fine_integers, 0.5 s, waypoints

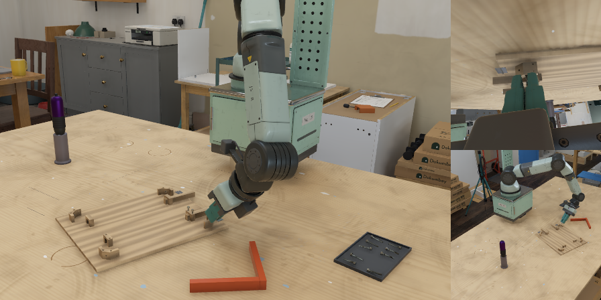R 391 110 46, -18 -66 -73, 98 -21 -5, 6. Camera 1094 614 485, -78 -53 -33, -57 82 2
39107,10977,4579,19920,16445,-8273,617

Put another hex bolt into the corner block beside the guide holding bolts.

39107,10977,4379,19918,16444,-8272,6
